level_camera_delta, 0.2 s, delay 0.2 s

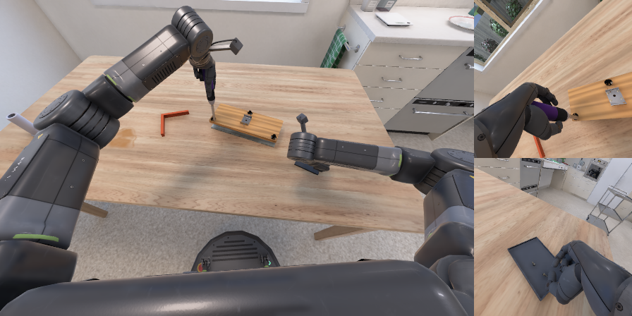R 287 527 327, 3 95 31, 100 -2 -3, 1, tips 18 35 106, 18 59 108, 7 43 74, -10 40 66, -21 39 60. L -96 357 524, -6 100 -8, 0 -8 -100, 33, tips 14 -23 124, 24 -71 126, 6 -71 125, -10 -41 66, -21 -39 59. Base. Head -3 53. Camera 563, 0 84 54, 100 0 0

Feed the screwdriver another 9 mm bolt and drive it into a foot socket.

R500500500500500500501t500500500i500500500m500500500r500500500l500500500 L500503500500500500499t500500501i500500500m500500500r500501501l500500500 B500500500
